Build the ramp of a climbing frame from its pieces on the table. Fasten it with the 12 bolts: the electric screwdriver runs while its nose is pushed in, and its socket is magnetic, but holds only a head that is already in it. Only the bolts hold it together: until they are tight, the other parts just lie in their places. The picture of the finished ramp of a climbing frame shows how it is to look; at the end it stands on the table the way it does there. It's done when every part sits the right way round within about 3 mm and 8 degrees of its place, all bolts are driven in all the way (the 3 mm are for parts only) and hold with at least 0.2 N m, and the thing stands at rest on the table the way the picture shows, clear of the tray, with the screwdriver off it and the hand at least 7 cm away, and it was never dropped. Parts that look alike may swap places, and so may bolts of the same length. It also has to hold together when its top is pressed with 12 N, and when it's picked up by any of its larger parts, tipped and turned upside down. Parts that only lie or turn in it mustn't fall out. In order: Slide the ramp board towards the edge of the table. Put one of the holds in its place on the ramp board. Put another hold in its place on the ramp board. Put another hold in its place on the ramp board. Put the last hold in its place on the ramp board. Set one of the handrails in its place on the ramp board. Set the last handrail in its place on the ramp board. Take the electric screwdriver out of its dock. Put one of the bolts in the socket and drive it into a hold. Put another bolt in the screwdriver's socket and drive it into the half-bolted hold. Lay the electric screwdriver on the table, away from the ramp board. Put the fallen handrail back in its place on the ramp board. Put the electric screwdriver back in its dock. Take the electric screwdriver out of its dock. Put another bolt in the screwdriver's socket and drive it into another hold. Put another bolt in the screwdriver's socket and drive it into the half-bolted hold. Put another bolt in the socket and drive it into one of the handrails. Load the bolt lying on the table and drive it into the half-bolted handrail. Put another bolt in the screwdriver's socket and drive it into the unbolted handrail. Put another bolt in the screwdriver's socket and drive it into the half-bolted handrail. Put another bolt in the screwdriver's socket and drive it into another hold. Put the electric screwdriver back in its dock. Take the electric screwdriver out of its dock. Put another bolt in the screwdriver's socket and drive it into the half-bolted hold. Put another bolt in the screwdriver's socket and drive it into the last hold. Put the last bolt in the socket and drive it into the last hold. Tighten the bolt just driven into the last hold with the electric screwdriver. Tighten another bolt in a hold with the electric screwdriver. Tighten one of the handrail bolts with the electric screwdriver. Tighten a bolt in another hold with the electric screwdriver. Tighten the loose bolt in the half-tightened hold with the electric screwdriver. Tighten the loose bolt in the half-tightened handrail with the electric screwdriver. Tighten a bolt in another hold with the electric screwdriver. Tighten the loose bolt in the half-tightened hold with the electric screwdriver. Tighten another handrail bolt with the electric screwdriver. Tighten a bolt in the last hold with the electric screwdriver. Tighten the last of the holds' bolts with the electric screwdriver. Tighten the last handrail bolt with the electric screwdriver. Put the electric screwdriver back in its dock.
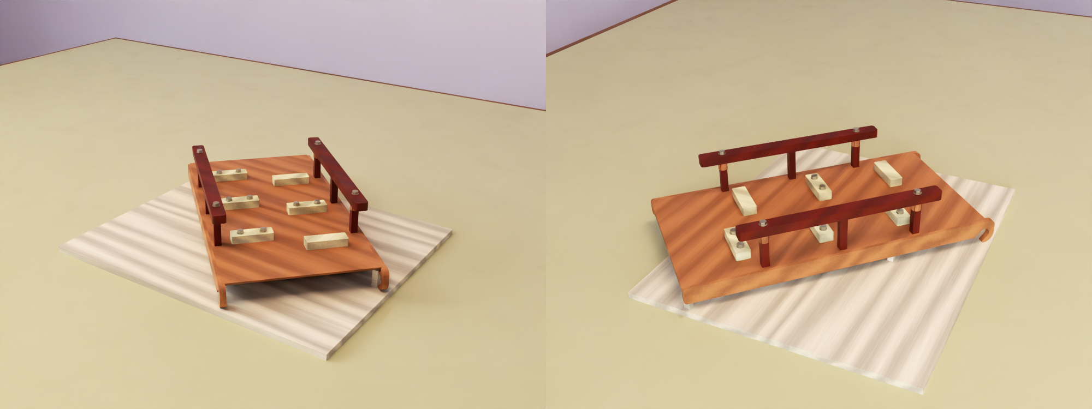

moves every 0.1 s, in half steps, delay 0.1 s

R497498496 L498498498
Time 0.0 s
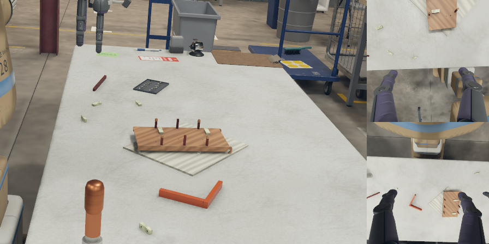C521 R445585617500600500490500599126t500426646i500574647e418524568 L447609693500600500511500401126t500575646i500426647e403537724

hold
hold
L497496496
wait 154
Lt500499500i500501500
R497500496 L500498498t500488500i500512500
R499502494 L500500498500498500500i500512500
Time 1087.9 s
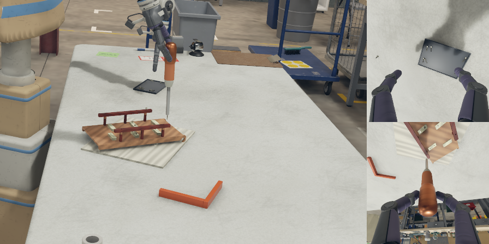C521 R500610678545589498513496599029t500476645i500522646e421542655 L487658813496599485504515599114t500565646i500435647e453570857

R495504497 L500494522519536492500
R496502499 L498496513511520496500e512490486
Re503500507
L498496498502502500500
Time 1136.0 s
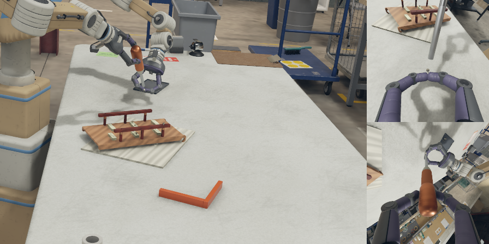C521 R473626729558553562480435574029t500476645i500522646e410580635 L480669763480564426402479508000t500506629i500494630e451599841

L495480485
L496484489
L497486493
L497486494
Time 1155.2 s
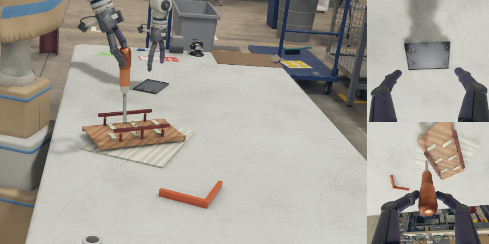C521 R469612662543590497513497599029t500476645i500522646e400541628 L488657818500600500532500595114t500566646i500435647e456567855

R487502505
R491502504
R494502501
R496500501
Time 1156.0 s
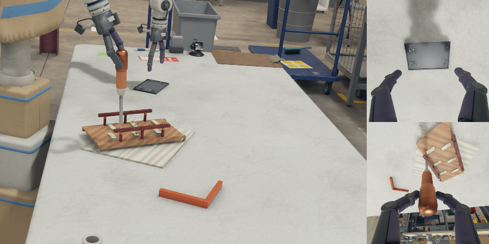C521 R466614663543590498513497599029t500476645i500522646e400542627 L488657818500600500532500595114t500566646i500435647e456567855

R496500501t500523491
Re503496504
hold
hold
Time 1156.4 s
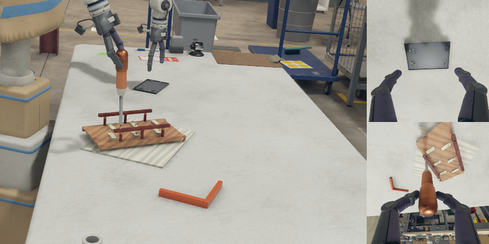C521 R466614663543590497513497599029t500476645i500522646e400541627 L488657818500600500532500595114t500566646i500435647e456567855

R498500498
hold
hold
hold
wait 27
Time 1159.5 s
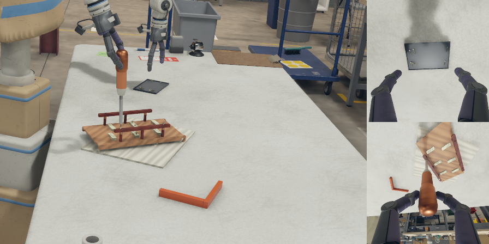C521 R466614663543590497513497599029t500476645i500522646e400541627 L488657818500600500532500595114t500566646i500435647e456567854

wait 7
R496498499
R498494498
R498492498
Ri500466483
R498492500
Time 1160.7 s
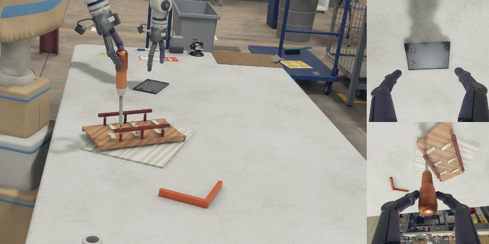C521 R466614663543590497513497599029t500476645i500522646e400541627 L488657818500600500532500595114t500566646i500435647e456567855

R498492500
hold
R498496498
R498498498
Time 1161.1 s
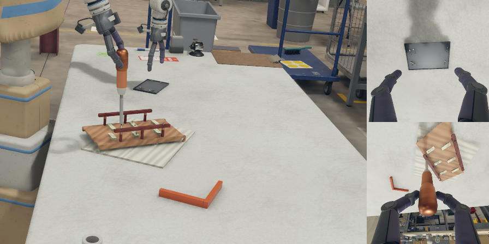C521 R467614663543590498513497599029t500476645i500522646e400541627 L488657818500600500532500595114t500566646i500435647e456567855

hold
R496500501
hold
R496500501
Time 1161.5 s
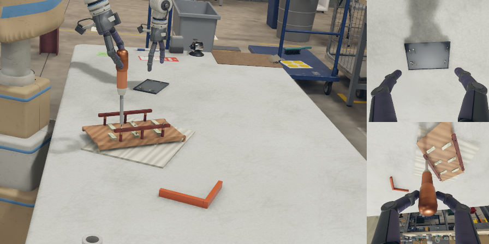C521 R467614663543590498513497599029t500476645i500522646e400541627 L488657818500600500532500595114t500566646i500435647e456567855

hold
hold
R498496500
hold
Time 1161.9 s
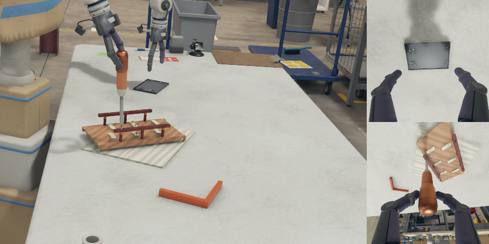C521 R467615663543590498513497599029t500476645i500522646e400541627 L488657818500600500532500595114t500566646i500435647e456567855

hold
hold
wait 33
R496498501
R494500499
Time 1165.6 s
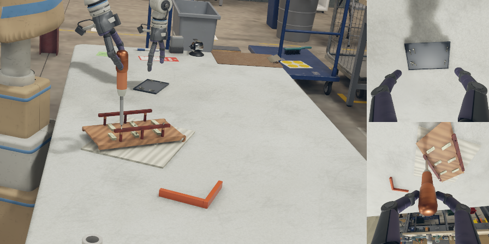C521 R467615663543590498513497599029t500476645i500522646e400541627 L488657818500600500532500595114t500566646i500435647e456567855

R494502499
R496504499
R498504498
R498502498
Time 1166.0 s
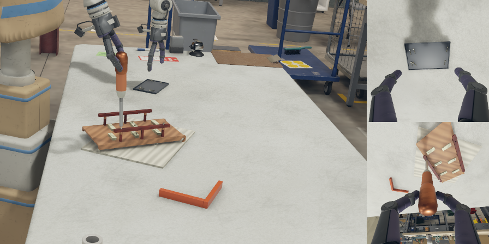C521 R466616663543590498513497599029t500476645i500522646e400542627 L488657818500600500532500595114t500566646i500435647e456567855

R498502498
hold
R498500500
hold
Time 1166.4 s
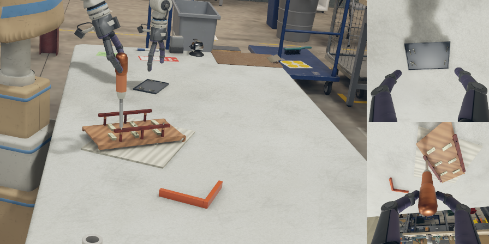C521 R466617663543590498513497599029t500476645i500522646e400543627 L488657818500600500532500595114t500566646i500435647e456567855

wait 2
R496500499
hold
R496496499
R496492501i500466484
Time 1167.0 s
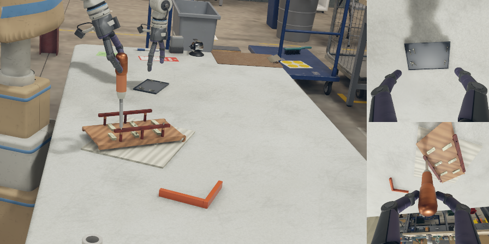C521 R466617663543590497513497599029t500476645i500522646e400543627 L488657818500600500532500595114t500566646i500435647e456567854

R498490500
hold
R498492498
R498494498
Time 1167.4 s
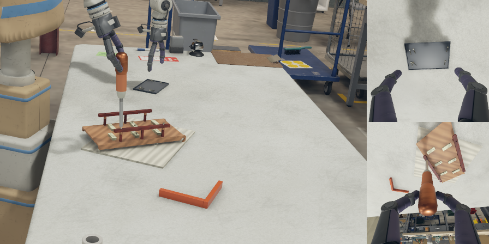C521 R466616663543590498513497599029t500476645i500522646e400542627 L488657818500600500532500595114t500566646i500435647e456567855

R498496498
R498498500
R496500501
R496500501
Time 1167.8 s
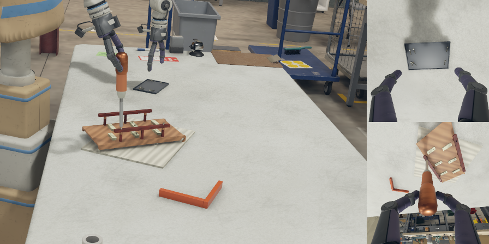C521 R467616662543590498513497599029t500476645i500522646e400542627 L488657818500600500532500595114t500566646i500435647e456567855

hold
hold
hold
hold
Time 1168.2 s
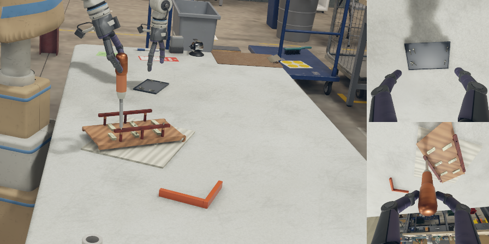C521 R466617663543590498513497599029t500476645i500522646e400543627 L488657818500600500532500595114t500566646i500435647e456567855

hold
hold
hold
hold
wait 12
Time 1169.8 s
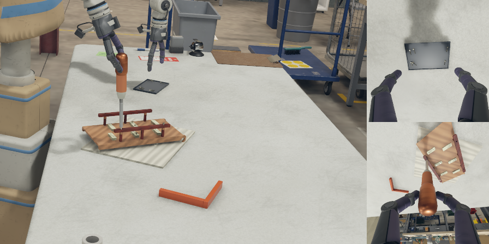C521 R466617663543590498513497599029t500476645i500522646e400543627 L488657818500600500532500595114t500566646i500435647e456567855

hold
hold
hold
hold
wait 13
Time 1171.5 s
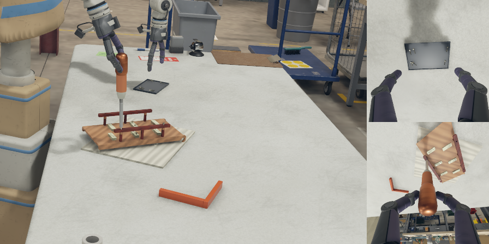C521 R466617663543590498513497599029t500476645i500522646e400543627 L488657818500600500532500595114t500566646i500435647e456567855

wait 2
R498500500
R498504500
R496508501
hold
R496506499
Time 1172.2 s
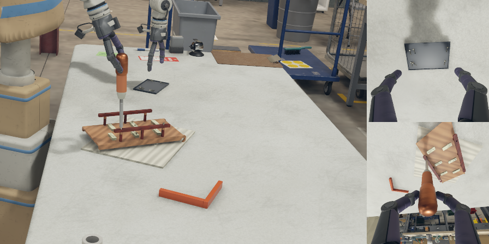C521 R467617663543590497513497599029t500476645i500522646e401543627 L488657818500600500532500595114t500566646i500435647e456567855

hold
R496506499
hold
hold
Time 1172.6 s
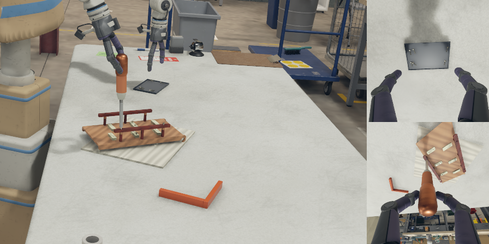C521 R467618663544590497512497599029t500476645i500522646e401543627 L488657818500600500532500595114t500566646i500435647e456567854

hold
R498506498
hold
hold
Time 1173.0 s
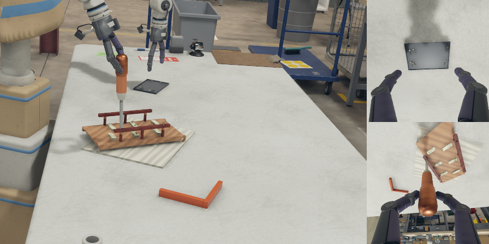C521 R467618663544590497513497599029t500476645i500522646e401543627 L488657818500600500532500595114t500566646i500435647e456567854

hold
hold
hold
hold
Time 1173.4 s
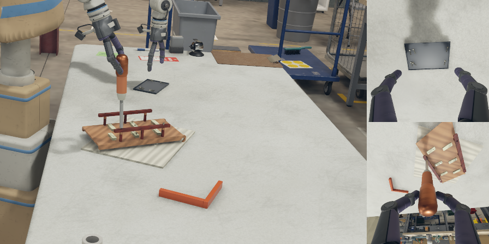C521 R467618663544590497513497599029t500476645i500522646e401544627 L488657818500600500532500595114t500566646i500435647e456567854

hold
hold
hold
hold
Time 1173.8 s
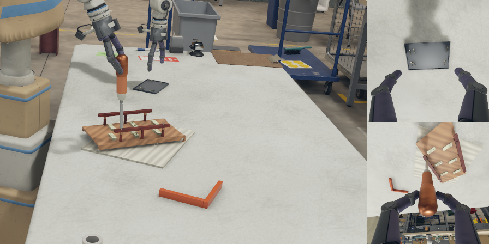C521 R467618663543590497513497599029t500476645i500522646e401544627 L488657818500600500532500595114t500566646i500435647e456567854

hold
R496500499
R496496499t500524490
R496494499
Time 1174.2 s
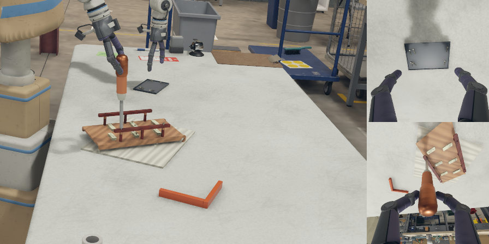C521 R467618663543590497513497599029t500476645i500522646e401544627 L488657818500600500532500595114t500566646i500435647e456567854

hold
R498498498
hold
hold
hold
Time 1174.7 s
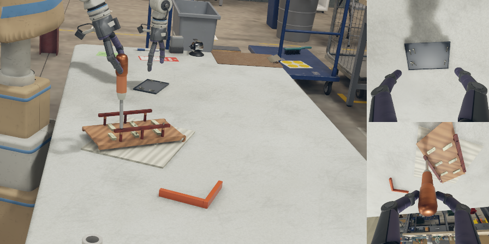C521 R467617662543590498513497599029t500476645i500522646e401543627 L488657818500600500532500595114t500566646i500435647e456567855

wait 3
R498486500
R498460500
R498446502
R496462503
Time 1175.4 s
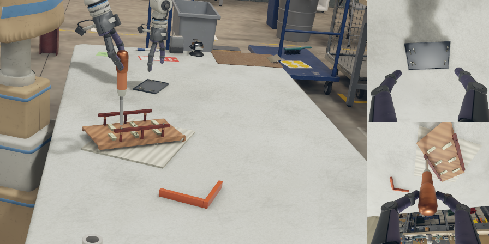C521 R467613662543590498513497599029t500476645i500522646e400542627 L488657818500600500532500595114t500566646i500435647e456567855

hold
hold
hold
hold
